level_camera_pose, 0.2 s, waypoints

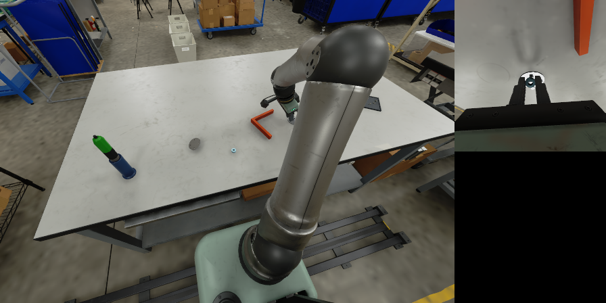R 285 514 586, 42 90 12, -25 -1 97, 17. Base. Camera 548, 0 80 60, 100 0 0
R571628396542590512475499597017 B500500500

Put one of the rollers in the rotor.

R572629397539591511474499597000
